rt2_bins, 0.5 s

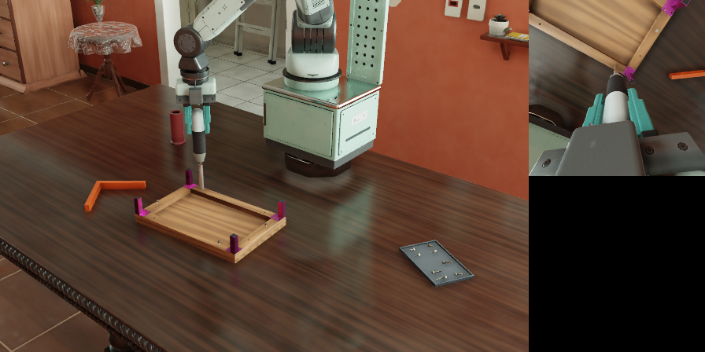R 362 -108 199, 0 0 -100, 71 -71 0, 33. Camera 1365 983 815, -67 -58 -46, -65 76 0

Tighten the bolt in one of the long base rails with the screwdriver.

0 127 128 127 128 128 128 255
